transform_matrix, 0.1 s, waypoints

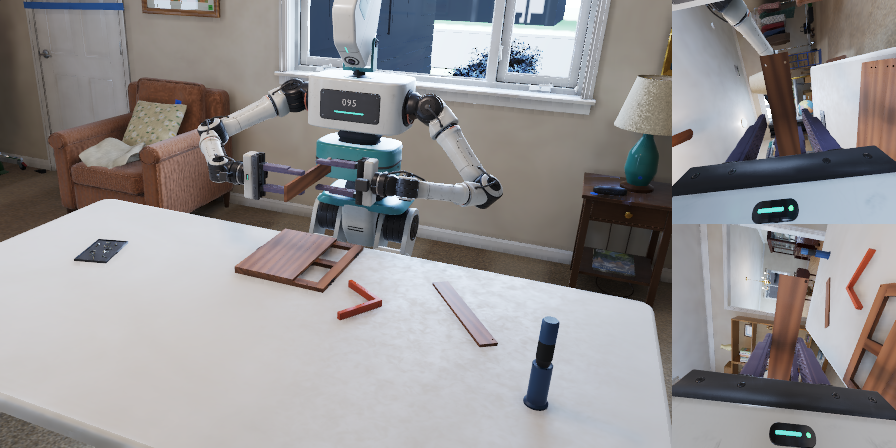R 487 -3 244, -2 100 0, 0 0 -100, 44. L 392 17 245, 2 -100 1, 1 -1 -100, 66. Base. Camera 1922 715 767, -86 -36 -37, -40 92 3
right matrix: 1.000 0.002 -0.025 0.487 0.025 0.004 1.000 -0.003 0.002 -1.000 0.004 0.244; gripper: 0.044
left matrix: -1.000 0.010 0.021 0.392 -0.021 -0.007 -1.000 0.017 -0.009 -1.000 0.007 0.245; gripper: 0.066
base: 0.000 0.000 0.000

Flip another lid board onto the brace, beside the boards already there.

right matrix: 1.000 0.001 -0.026 0.487 0.026 0.000 1.000 -0.003 0.001 -1.000 0.000 0.244; gripper: 0.031
left matrix: -1.000 0.001 0.026 0.392 -0.026 0.001 -1.000 0.017 -0.001 -1.000 -0.001 0.245; gripper: 0.031
base: 0.000 0.000 0.001
